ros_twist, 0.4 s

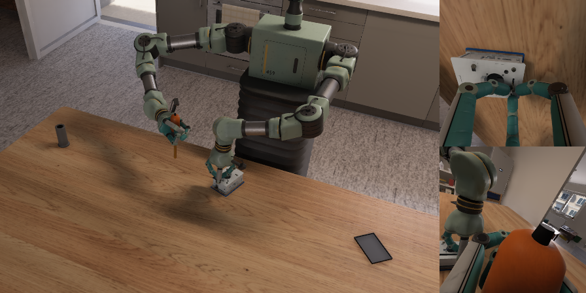R 516 -235 218, 62 79 3, 78 -61 -14, 0, tips 0 0 136, -16 -16 79, 1 -1 85. L 477 -105 49, -2 -7 -100, 96 28 -3, 11, tips 0 14 132, 12 -7 132, -12 -7 132. Base. Camera 1637 313 1158, -74 -27 -61, -37 93 4

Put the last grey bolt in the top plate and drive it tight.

right_twist: {linear: {x: 0.000, y: 0.000, z: 0.000}, angular: {x: 0.00, y: 0.00, z: 0.00}}
right_gripper: {position: 0.002}
right_thumb: {thumb_x: 0.000, thumb_y: 0.000, thumb_z: 0.000}
right_index: {index_x: 0.001, index_y: 0.001, index_z: 0.005}
right_middle: {middle_x: 0.000, middle_y: 0.000, middle_z: 0.000}
left_twist: {linear: {x: -0.001, y: 0.000, z: 0.029}, angular: {x: 0.00, y: 0.00, z: 0.00}}
left_gripper: {position: 0.026}
left_thumb: {thumb_x: 0.000, thumb_y: 0.017, thumb_z: 0.003}
left_index: {index_x: 0.013, index_y: -0.007, index_z: 0.002}
left_middle: {middle_x: -0.017, middle_y: -0.009, middle_z: 0.003}
cmd_vel: {linear: {x: 0.000, y: 0.000}, angular: {z: 0.000}}
